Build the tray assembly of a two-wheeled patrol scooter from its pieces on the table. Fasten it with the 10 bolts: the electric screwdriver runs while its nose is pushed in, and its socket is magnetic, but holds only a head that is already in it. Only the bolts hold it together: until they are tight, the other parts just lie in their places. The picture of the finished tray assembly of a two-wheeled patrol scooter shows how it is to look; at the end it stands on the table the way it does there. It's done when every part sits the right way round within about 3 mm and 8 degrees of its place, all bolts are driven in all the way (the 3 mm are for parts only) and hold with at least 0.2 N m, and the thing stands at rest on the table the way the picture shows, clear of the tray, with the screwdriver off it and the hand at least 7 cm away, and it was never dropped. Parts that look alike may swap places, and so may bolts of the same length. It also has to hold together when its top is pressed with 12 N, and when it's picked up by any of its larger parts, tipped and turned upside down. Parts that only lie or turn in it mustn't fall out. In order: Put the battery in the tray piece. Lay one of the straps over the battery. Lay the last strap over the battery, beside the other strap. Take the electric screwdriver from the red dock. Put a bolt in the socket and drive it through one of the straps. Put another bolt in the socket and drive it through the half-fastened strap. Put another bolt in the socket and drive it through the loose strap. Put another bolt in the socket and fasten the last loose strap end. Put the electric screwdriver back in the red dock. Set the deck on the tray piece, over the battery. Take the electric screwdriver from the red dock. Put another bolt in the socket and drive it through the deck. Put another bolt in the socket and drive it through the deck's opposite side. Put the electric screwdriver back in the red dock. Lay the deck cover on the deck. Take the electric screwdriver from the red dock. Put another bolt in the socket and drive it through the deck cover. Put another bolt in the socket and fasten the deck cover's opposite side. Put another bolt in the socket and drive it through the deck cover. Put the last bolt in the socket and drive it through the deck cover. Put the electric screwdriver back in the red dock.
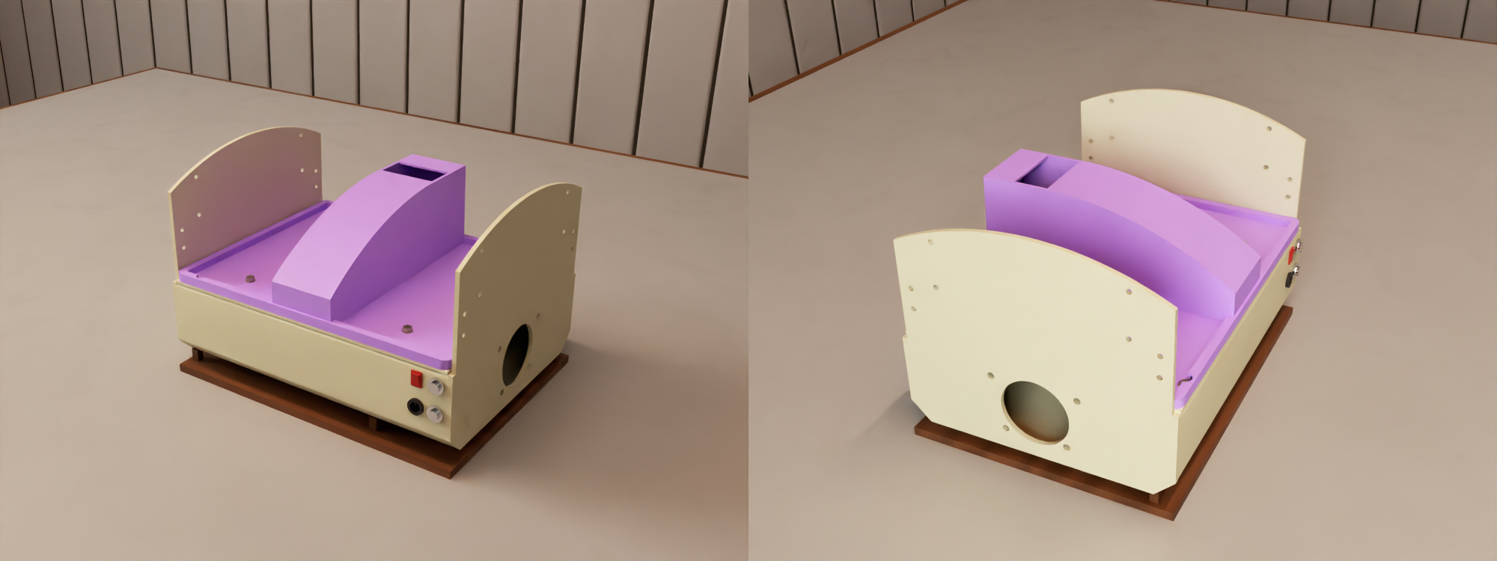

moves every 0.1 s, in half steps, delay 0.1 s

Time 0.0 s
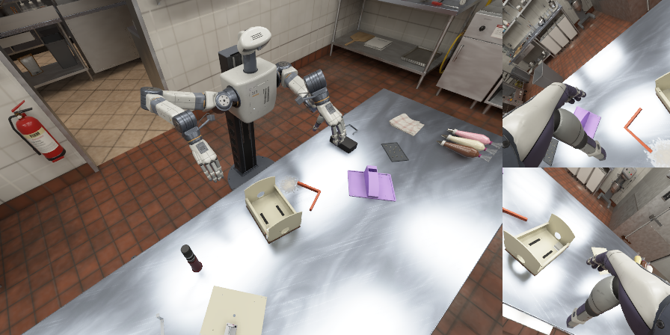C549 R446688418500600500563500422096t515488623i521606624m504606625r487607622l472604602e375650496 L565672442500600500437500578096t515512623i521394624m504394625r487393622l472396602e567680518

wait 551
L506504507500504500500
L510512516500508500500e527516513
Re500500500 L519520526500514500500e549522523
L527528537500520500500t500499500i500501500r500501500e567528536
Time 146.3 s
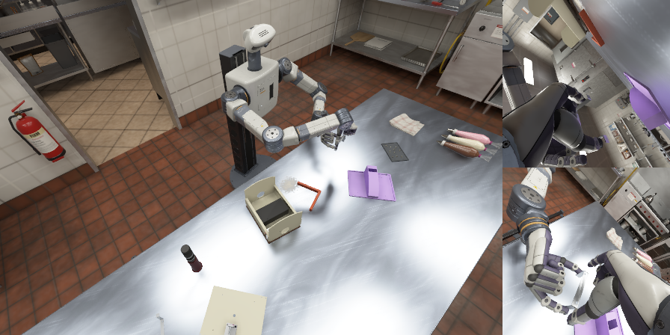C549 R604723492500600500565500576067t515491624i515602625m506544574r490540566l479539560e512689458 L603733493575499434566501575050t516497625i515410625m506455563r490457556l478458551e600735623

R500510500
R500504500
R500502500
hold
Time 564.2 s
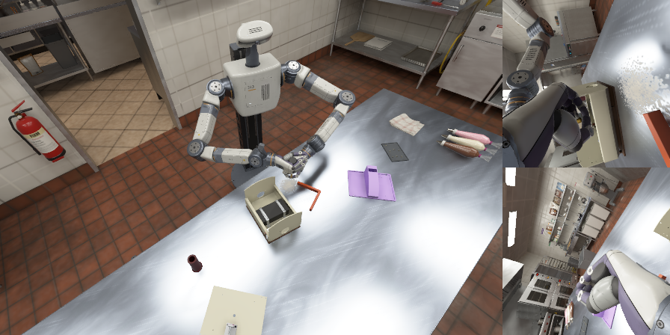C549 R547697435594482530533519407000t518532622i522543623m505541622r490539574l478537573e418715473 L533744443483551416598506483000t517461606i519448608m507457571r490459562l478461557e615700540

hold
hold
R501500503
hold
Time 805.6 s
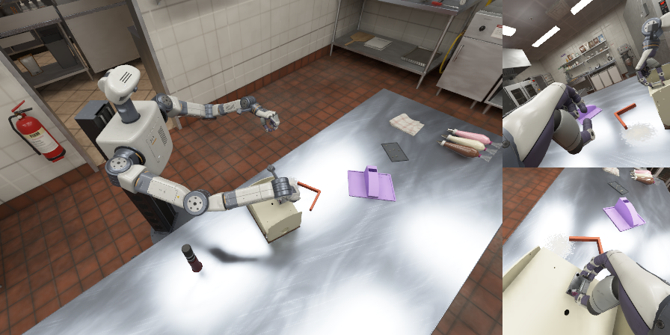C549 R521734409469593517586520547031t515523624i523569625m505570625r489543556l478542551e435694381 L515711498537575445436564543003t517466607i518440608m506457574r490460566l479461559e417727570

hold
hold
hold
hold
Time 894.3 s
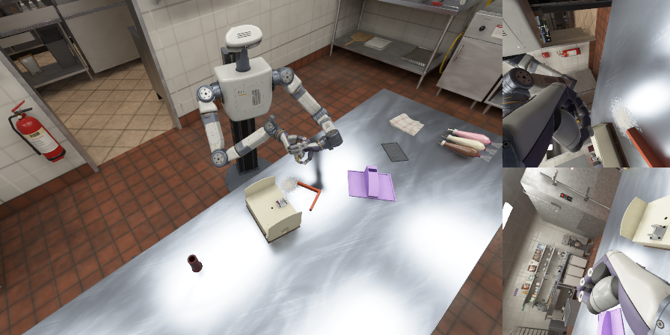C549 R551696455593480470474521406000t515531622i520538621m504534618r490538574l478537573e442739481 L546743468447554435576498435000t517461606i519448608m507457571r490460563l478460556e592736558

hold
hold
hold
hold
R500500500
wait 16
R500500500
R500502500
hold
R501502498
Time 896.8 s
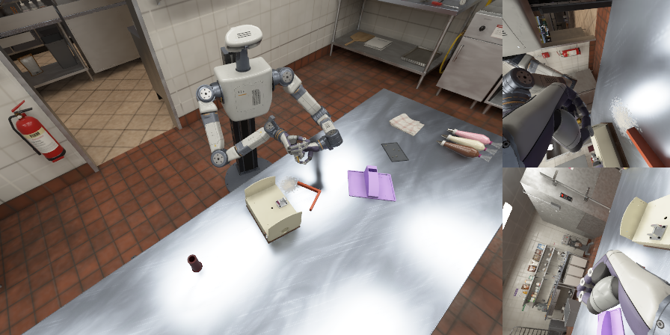C549 R551696454593480469474521406000t515531622i520538621m504534618r490538574l478537573e442739481 L546743468447554435576498435000t517461606i519448608m507457571r490460563l478460556e592736558

hold
R502502501
hold
R501500503
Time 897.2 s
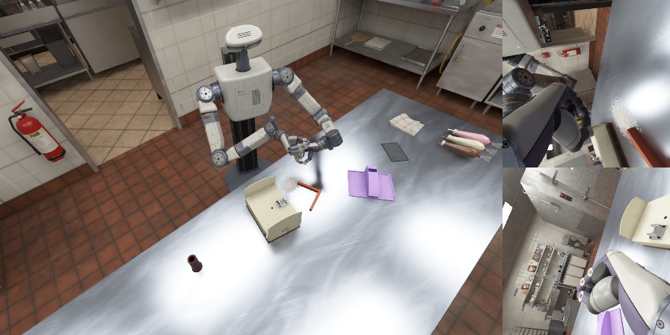C549 R551697454593480469474521406000t515531622i520538621m504534618r490538574l478537573e442739482 L546743468447554435576498435000t517461606i519448608m507457571r490460563l478460556e592736558

R501500503
hold
R500502500
R502502501
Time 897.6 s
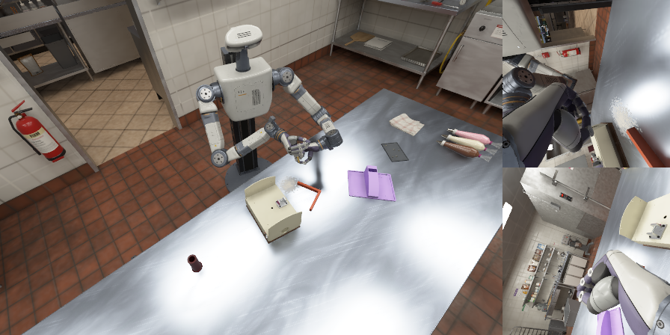C549 R551697455593480469474521406000t515531622i520538621m504534618r490538574l478537573e442739482 L546743468447554435576498435000t517461606i519448608m507457571r490460563l478460556e592736558

hold
hold
R500502500
hold
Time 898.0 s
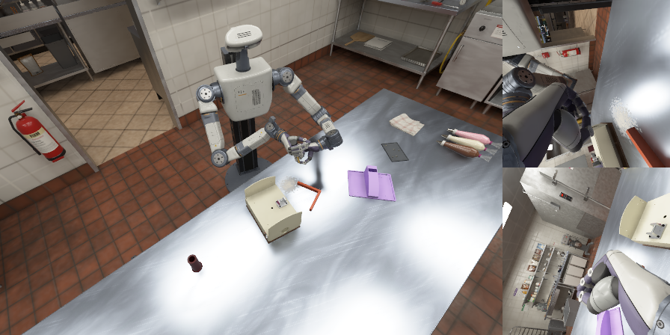C549 R551697455593481470474521406000t515531622i520538621m504534618r490538574l478537573e442739482 L546744468447554435576498435000t517461606i519448608m507457571r490460563l478460556e592736558

L500498500t500499500
R500498500
hold
hold
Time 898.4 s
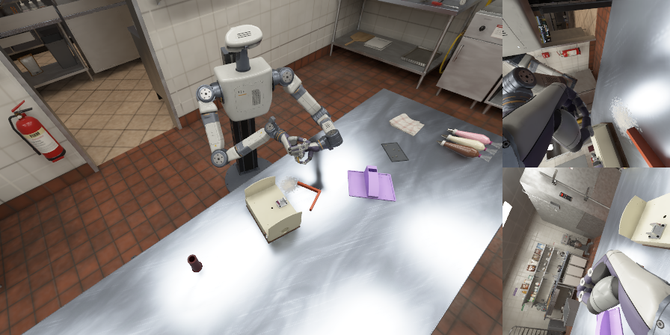C549 R551698454593481470474521406000t515531622i520538621m504534618r490538574l478537573e442739482 L546743468447554435576498435000t517461607i519448608m507457571r490460563l478460556e592736558

hold
hold
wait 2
R497496501
R497494501
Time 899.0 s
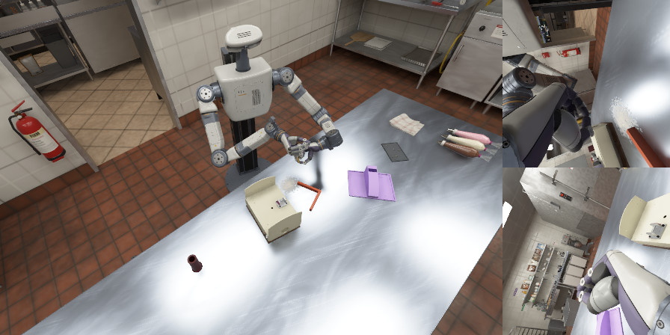C549 R551698454593481470474521406000t515531622i520538621m504534618r490538574l478537573e442739482 L546743468447554435576498435000t517461607i519448608m507457571r490460563l478460556e592736558

R498494499
R498494499
R498492499
R498492499
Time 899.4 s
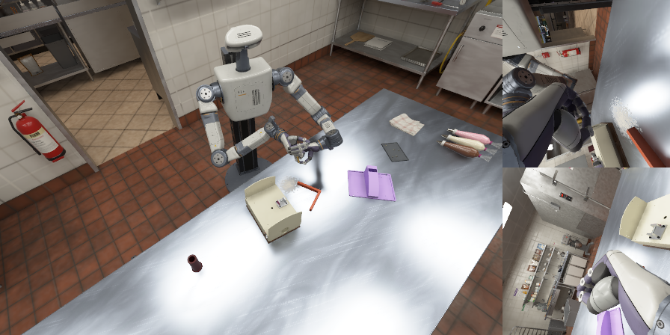C549 R551697454593480470474521406000t515531622i520538621m504534618r490538574l478537573e442739482 L546743468447554435576498435000t517461607i519448608m507457571r490460563l478460556e592736558

R498490499
R496490498
R496490498
R498492499 L500502500
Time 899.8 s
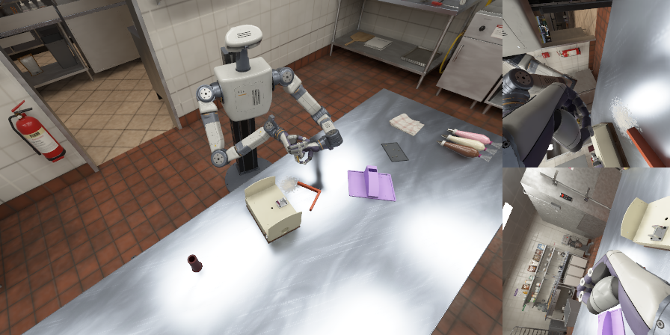C549 R550695454593480469474521406000t515531622i520538621m504534618r490538574l478537573e442739481 L546743468447554435576498435000t517461607i519448608m507457571r490460563l478460556e592736558

hold
hold
hold
hold
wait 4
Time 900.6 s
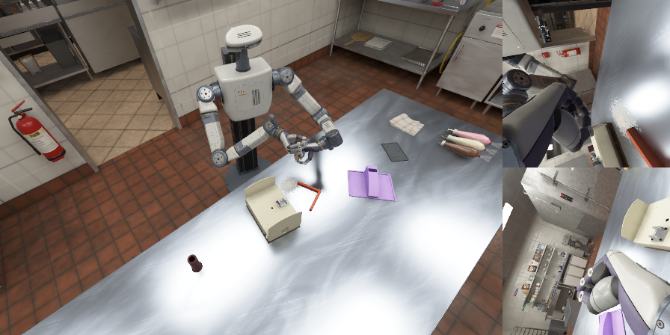C549 R550694454593480469474521406000t515531622i520538621m504534618r490538574l478537573e443738481 L546744468447554435576498435000t517461607i519448608m507457571r490460563l478460556e592736558

hold
hold
hold
hold
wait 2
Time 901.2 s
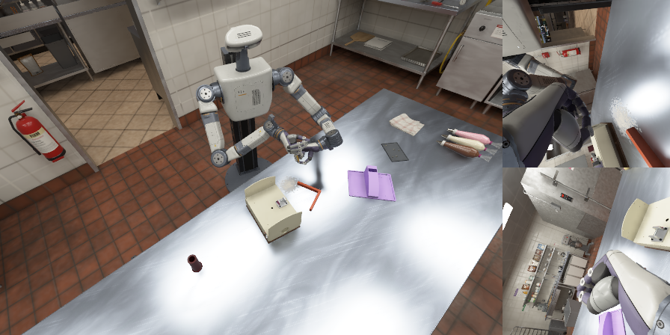C549 R550694454593480469474521406000t515531622i520538621m504534618r490538574l478537573e443738481 L546744468447554435576498435000t517461607i519448608m507457571r490460563l478460556e592736558

hold
hold
hold
hold
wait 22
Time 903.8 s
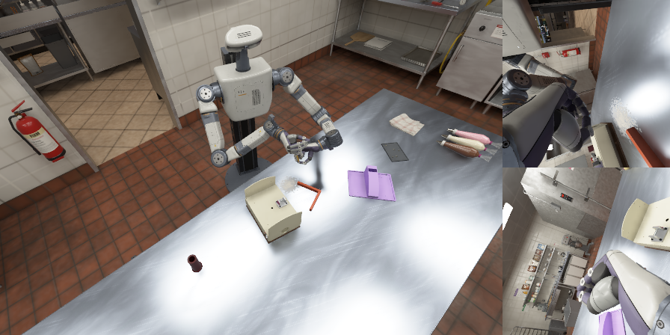C549 R550694454593480469474521406000t515531622i520538621m504534618r490538574l478537573e443738481 L546744468447554435576498435000t517461607i519448608m507457571r490460563l478460556e592736558

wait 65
R500496500
R500494500499500502500
R499488497
R499482497
R497472496
